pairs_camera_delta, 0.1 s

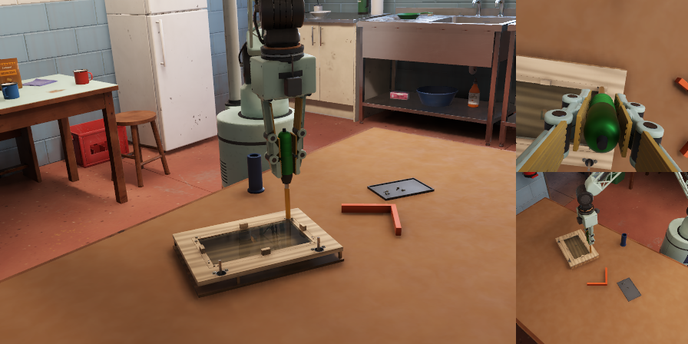R 62 -18 1206, 5 92 38, 93 -18 31, 31. Base. Camera 574, -5 -94 -35

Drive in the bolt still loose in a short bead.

position x=+0 y=+0 z=-1 rotation rx=-0.1 ry=+0.0 rz=+0.3 grip=-11 | base forward=+0 left=+0 turn_left=+0.0
